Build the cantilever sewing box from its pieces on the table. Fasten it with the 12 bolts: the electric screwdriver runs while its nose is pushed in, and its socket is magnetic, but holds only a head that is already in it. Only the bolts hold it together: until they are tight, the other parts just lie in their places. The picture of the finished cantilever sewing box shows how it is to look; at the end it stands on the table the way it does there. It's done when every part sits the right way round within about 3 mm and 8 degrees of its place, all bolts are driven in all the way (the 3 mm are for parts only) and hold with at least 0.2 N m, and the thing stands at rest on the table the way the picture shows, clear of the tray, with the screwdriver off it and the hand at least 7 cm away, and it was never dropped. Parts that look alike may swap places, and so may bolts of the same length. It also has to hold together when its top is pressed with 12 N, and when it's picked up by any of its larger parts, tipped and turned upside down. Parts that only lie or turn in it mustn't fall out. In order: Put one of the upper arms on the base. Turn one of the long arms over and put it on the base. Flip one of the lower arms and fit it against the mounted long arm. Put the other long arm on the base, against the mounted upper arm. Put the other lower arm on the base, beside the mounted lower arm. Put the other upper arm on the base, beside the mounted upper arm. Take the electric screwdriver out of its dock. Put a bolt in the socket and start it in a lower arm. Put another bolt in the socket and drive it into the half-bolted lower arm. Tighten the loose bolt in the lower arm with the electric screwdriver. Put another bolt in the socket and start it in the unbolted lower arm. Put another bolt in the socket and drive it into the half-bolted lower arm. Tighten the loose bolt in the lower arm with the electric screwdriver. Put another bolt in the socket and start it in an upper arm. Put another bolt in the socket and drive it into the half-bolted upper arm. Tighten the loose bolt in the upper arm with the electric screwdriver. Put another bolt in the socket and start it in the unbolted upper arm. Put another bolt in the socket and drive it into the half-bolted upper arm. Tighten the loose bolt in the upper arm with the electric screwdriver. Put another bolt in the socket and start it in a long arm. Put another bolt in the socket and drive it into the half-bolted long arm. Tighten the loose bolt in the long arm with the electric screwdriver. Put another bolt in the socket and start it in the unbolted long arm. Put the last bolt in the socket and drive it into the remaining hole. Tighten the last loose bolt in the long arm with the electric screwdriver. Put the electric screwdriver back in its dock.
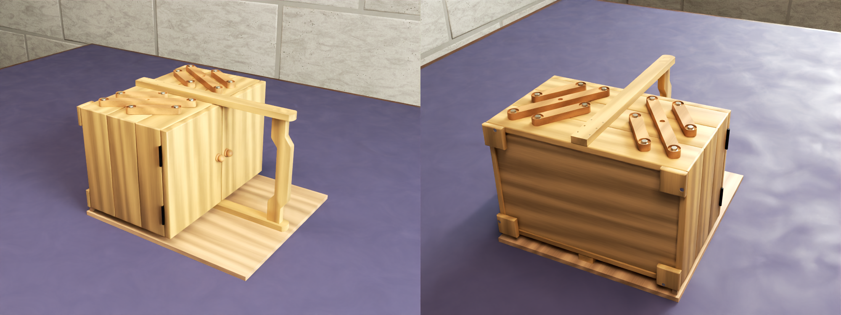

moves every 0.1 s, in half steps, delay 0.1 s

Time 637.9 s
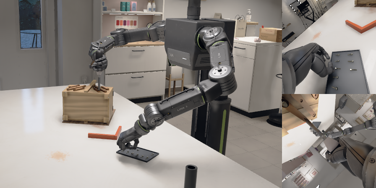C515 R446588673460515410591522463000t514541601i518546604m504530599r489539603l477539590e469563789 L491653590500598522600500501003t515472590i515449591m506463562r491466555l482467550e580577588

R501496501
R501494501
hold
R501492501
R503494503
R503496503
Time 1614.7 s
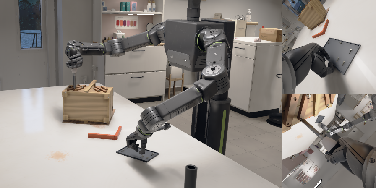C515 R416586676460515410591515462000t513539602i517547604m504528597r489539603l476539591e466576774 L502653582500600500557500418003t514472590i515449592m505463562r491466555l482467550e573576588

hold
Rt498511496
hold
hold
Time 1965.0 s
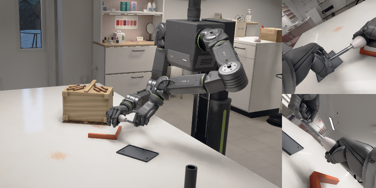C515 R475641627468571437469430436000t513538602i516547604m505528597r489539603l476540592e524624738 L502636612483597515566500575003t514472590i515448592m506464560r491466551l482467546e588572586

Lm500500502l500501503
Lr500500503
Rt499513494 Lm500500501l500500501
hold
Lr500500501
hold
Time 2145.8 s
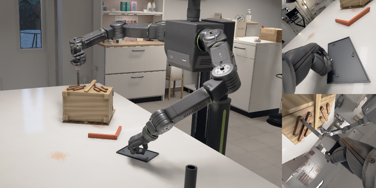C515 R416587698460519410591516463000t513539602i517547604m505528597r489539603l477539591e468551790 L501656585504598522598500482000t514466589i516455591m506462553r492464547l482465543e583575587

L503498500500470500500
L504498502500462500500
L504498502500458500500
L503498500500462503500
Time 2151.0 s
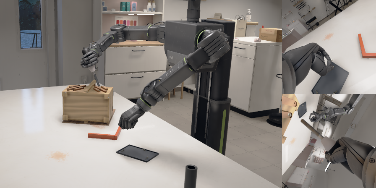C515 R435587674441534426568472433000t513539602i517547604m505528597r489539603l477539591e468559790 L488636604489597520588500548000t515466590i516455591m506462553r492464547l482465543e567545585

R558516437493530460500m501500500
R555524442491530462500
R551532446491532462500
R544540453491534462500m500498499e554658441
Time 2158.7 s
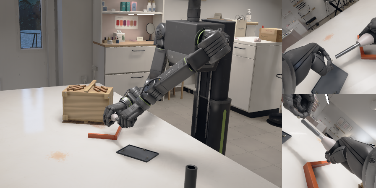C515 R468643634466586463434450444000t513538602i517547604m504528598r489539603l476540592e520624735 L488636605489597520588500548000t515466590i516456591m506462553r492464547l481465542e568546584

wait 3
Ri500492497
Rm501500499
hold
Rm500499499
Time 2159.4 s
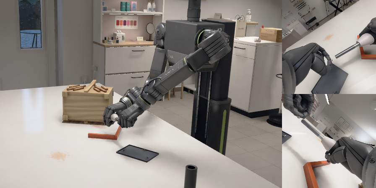C515 R468643634466586463434450444000t513539602i516547604m505528597r489539603l476540592e520624735 L488636605489597520588500548000t515466590i516456591m506462553r492464547l481465542e568546584

Rm500498499
Rl503498499
Rm500499499
hold
hold
hold
hold
Rl501498499
hold
Rl501499499
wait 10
Rl500499500
hold
hold
hold
Ri500492498
hold
hold
Ri500491497
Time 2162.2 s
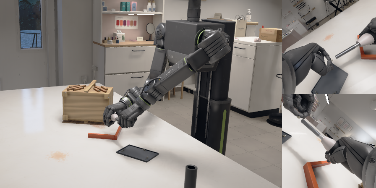C515 R468643634466586463434450444000t513539602i516548605m505528597r489539603l476540591e520624735 L488636605489597520588500548000t515466590i516456591m506462553r492464547l481465542e568546584

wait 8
R503496500
R507496496e492496497
R510496493
R510496493e482494498 Li503515489
R509496495
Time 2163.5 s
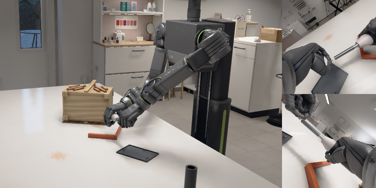C515 R469643632466586463434450444000t513539602i516548605m505528597r489539603l476540591e519623735 L488636605489597520588500548000t515466590i516456591m506462553r492464547l481465542e568546584

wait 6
Rt497511495
hold
hold
hold
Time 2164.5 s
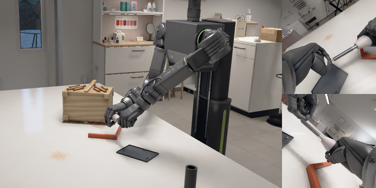C515 R470643632466586463434450444000t513539602i516548604m505528597r489539603l476540591e518623735 L488636605489597520588500548000t515466590i516456591m506462553r492464547l481465542e568546584

Rt498510496
hold
hold
Rl500499500
hold
hold
hold
Rl501498499
Ri500491497
hold
hold
hold
hold
hold
hold
Rl500499500
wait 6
Rl501498499
R500496503
R497496503
hold
Rl500499500
hold
hold
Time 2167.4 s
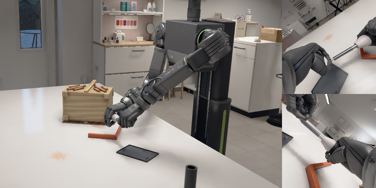C515 R469643632466586463434450444000t513539602i516547605m505528597r489539603l476540591e518623735 L488636605489597520588500548000t515466590i516456591m506462553r492464547l481465542e568546584

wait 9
Ri500490497
hold
Rl501498499
hold
hold
Rl500499500
hold
Ri500490496
hold
hold
Ri501492497
hold
Ri500491497
Rt499511496
hold
hold
hold
hold
hold
Rl501498499
hold
R501496501
R501496499l500499500
R504496496e493498496
R504496496
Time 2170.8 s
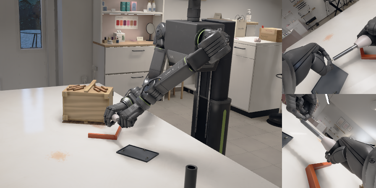C515 R469643631466586463434450444000t513539602i517547604m505528597r489539603l476540591e517623734 L488636605489597520588500548000t515466590i516456591m506462553r492464547l481465542e568546584

R504496496e482496498
R504496496e479494498
R506498495
R506498495
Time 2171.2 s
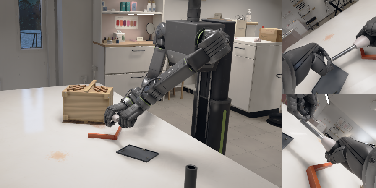C515 R470643630466586463434450444000t513539602i517547604m505528597r489539603l476540591e515622734 L488636604489597520588500548000t515466590i516456591m506462553r492464547l481465542e568546584

R507498493
hold
R504496499500500500500
Rl502498499
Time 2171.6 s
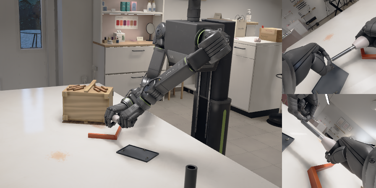C515 R470643630466586463434450444000t513539602i517547604m505528597r489539603l476540591e515622734 L488636604489597520588500548000t515466590i516456591m506462553r492464547l481465542e568546584

R503496503
R503496503
R503496503l501499500
hold
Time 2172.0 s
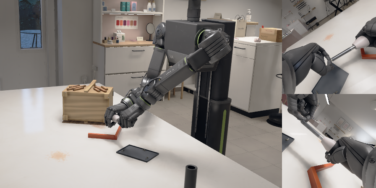C515 R470643630466586463434450444000t513539602i517547604m505528597r489539603l476539591e515622734 L488636604489597520588500548000t515466590i516456591m506462553r492464547l481465542e568546584

hold
hold
hold
hold
hold
hold
hold
Ri500490496
hold
hold
Ri500491497
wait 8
Rl502499499
hold
hold
hold
hold
hold
hold
hold
Rl501500500
Rl500500501
hold
Rl500499500
Rl502498499
hold
hold
Lt504482487
R506496497
R509496495
R509498492
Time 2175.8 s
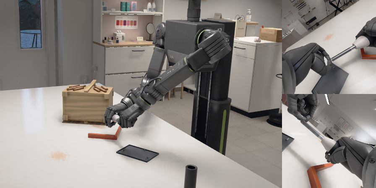C515 R470643630466586463434450444000t513538602i517547604m505528597r489539603l476540591e515622734 L488636604489597520588500548000t515466590i516456591m506462553r492464547l481465542e568546584

R509498492
hold
hold
hold
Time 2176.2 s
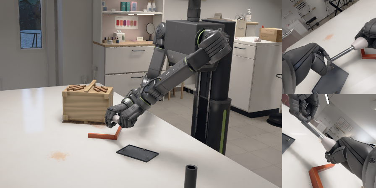C515 R471643629466586463434450444000t513538602i517547604m505528597r489539603l476540591e515622733 L488636604489597520588500548000t514466590i516455591m506462553r492464547l481465542e568546584

L498498507499500501500
hold
hold
hold
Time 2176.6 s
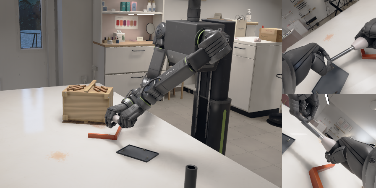C515 R471643629466586462434450444000t513538602i517547604m505528597r489539603l476540591e515622733 L488636604489597519588500548000t514465590i516455592m506462553r492464547l481465542e568546584

hold
Lt505483488
R503496503
R501496504
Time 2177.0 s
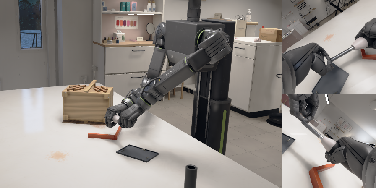C515 R471643629466586463434450444000t513538602i517547604m505528597r489539603l476539591e515622733 L488636604489597519588500548000t514465590i516455592m506462553r492464547l481465542e568546584

R500496508i500490496
R500496508
hold
Ri500491497
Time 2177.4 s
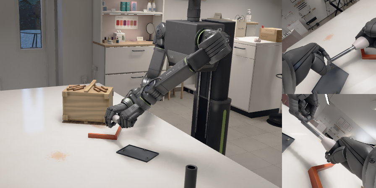C515 R470643630466586463434450444000t513538602i517546604m505528597r489539603l476539591e515622734 L488636604489597519588501548000t515465590i516455592m506462553r492464547l481465542e568546584

hold
Li504516488
hold
hold
Ri500490496l502499499
hold
hold
hold
Ri500491497
Rl500500501
hold
Rl500499500
hold
hold
hold
hold
hold
hold
hold
hold
hold
Rl501499499
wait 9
Li504516487
Ri500490496
hold
hold
Rl499500500
Lt504485490i503514489
Lt502494496i501506496
Lt500501500i500499500
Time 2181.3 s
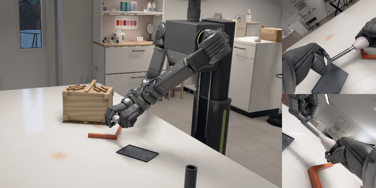C515 R470643630466586463434450444000t513538602i518546604m505528597r489539603l476540591e515622734 L488636605489597519588501548000t514465590i516456592m506463553r492464547l481465542e568546584

Rl500499500
Lt500502500i500498500
Lt500503500i499497500
Lt500505500i499494500
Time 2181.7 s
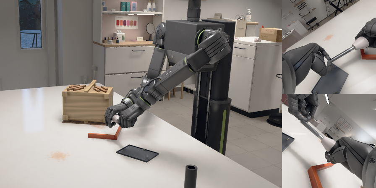C515 R470643630466586463434450444000t513538602i518546604m505528597r489539603l476540591e515622734 L488636605489597519588501548000t514468590i516454592m506463553r492464547l481465542e568546584

Lt501505500m500501504r500502502l500501501
Rl501499500 Lt502505500m500500505r500502505l500501503
Lt502504500m500500505r500501504l501502506
Lt501501501m500500505r500500503
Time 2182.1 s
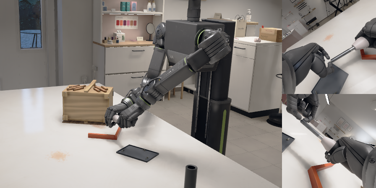C515 R470643630466586463434450444000t513538602i518546604m505528597r489539603l476540591e515622734 L488636605489597519588501548005t515473590i515449592m506463557r492466551l482466546e568546584

Rl501498499 Lt500499501m500500505r500500502l500500502
Ll500500501
Lr500500502l500500501
Lt499499500
Lr500500502l500500501
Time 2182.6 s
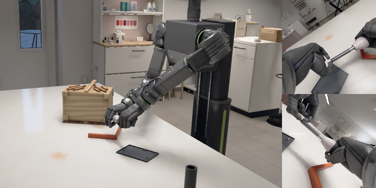C515 R470643630466586463434450444000t513538602i518546604m505528597r489539603l477539591e515622734 L488636605489597519588501548004t514472591i515449592m506463562r492466554l482467549e568546584

Lr500500502
hold
Ll501501501
Rt499512496
hold
hold
hold
hold
Rt500513495
hold
hold
Rt499512495
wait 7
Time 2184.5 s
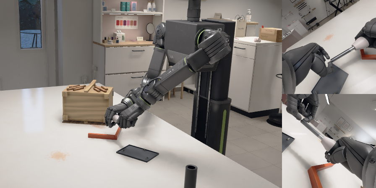C515 R470643630466586463434450444000t514539602i518546604m505528597r489539603l477539591e515622734 L488636605489597519588501548003t514472591i515449592m506463562r492466556l483468550e568546584

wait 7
L501494501
R500496506 L504488499
R497496508m500500501 L506484495500502503500e516498496
R497496511e488498508 L507484490500506506500
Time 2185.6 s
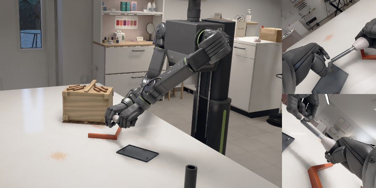C515 R470643630466586463434450444000t514539602i518546604m505528597r489539603l477539591e515622734 L488635604489597519588501548003t514472591i515449592m506463562r492466556l483468550e569545584

R494496514 L506490486500514511500e540520493
R494498517m500499499e488506514 L503500483500520517500
R491496520500498500500 L501514480501528521500e545548493
R491490522500498503500e491494520 L498526480501534524500
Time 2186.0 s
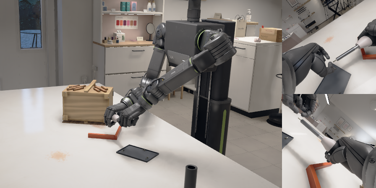C515 R469643632466586463434450444000t514539602i518546604m505528598r489539603l477539591e513623736 L488634602484597520591506541003t514472591i515449592m506463562r492466556l483468550e575549583

R491484525501494507500 L498538480498540521500
R491470528502488514500 L495540480497544517500
R488462534505482523500l499500500 L496546482497546508500
R486448538506476530500 L493546481496548501500
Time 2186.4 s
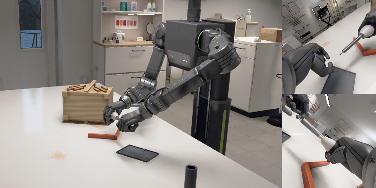C515 R467640636463585462440447440000t514539602i518546604m505528597r489539603l477539591e510622742 L487640598479595524597517519003t514472591i515449592m506463562r492466556l483468550e577557583

R486440541508472534500 L492546483495546494500
R486436541509470536500l501499500 L489544483492544486500
R486432541509470536500 L488540484491538481500
R486432541509468538500 L489532486491534479500e417500523
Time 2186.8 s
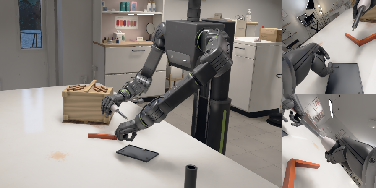C515 R465631642453578459460440430000t514539602i518546604m505528597r489539603l476540591e501619752 L486648595489596526599513493003t514472591i515449592m506463562r492466556l483468550e565558585

R485432542509468538500 L492526488492526480500
R485434542509468538500 L496518493492518483500
R485434542509470538500e426440562 L497510497495510489500e470506512
R486434543509470538500 L499502499
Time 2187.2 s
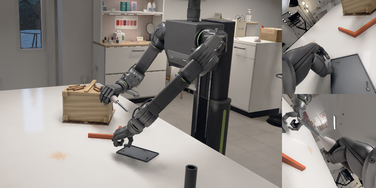C515 R462620648445569454487438423000t514539602i518546604m505528597r489539603l476540591e490612762 L485653593503597523598502479003t514472591i515449592m506463562r492466556l483468550e557558588

R485432542507468537500 L500500500
R485432542509468536500
R482432542509468536500
R482434542510468537500l501498499
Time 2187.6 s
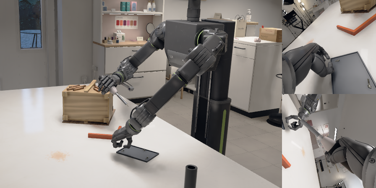C515 R459609654439559447514442420000t514539602i518546604m505528597r489539603l476540591e479600772 L485653593505597522597500477003t514472591i515449592m506463562r492466556l483468550e556558588

R482432542509468538500
R483432543509468538500
R483434543509470538500l501499500
R482438545510470537500
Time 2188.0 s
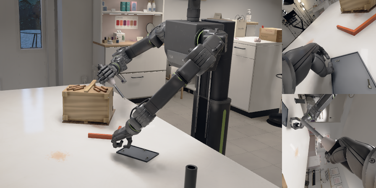C515 R456598660438548439540452422000t514539602i518546604m505528597r489539603l477539591e472585781 L485653593505597522597500477003t514472591i515449592m506463562r492466556l483468550e556558588

R479444550509470536500
R474452557509468536500
R470462564509468536500
R467472570509468538500
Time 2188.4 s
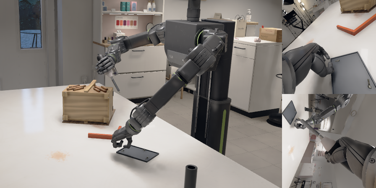C515 R453589668440538430562467429000t514539602i518546604m505528597r489539603l477540591e470569790 L485653593505597522597500477003t514472591i515449592m506463562r492466556l483468550e556558588

R467478573509468538500
R467482573510470537500
R467482573510470537500
R465482574510470537500
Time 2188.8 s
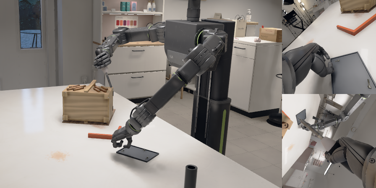C515 R447585679445529421579485440000t514539602i518546604m505528597r489539603l477540591e473558798 L485653593505597522597500477003t514472591i515449592m506463562r492466556l483468550e556558588

R466484571510470537500t499511496
R467486570510470537500
R471490563509474533500
R476496553509478527500
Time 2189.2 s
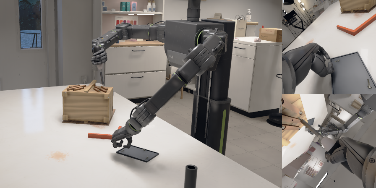C515 R442583690454522414589506454000t514538602i518546604m505528597r489539603l477540591e476554802 L485653593505597522597500477003t514472591i515449592m506463562r492466556l483468550e556559588

R482500536507484519500
R488504522505490511500
R494504511
hold
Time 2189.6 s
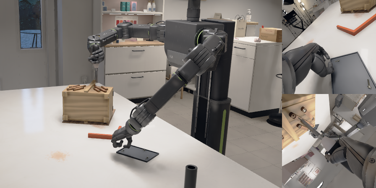C515 R439583696460520411591516462000t514538602i518546604m505528597r489539603l477540591e477554803 L485653593505597522597500477003t514472591i515449592m506463562r492466556l483468550e556558588

hold
Rm500501500
hold
Ri499491497
Rm500499500
R503498500
hold
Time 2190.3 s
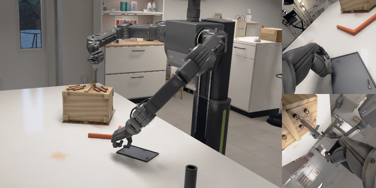C515 R439584696460520411591517463000t514539602i518547604m505528598r489539603l477540591e477554803 L485653593505597522597500477003t514472591i515449592m506463562r492466556l483468550e556558588

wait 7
Rl502498499
hold
hold
Rl501499500
hold
hold
hold
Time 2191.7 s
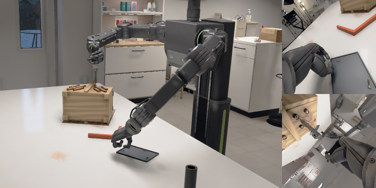C515 R439584696460520411591517463000t514539602i518547604m505528598r489539603l477540591e477554803 L485653593505597522597500477003t514472591i515449592m506463562r492466556l483468550e556558588

hold
hold
hold
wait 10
Rl501499499
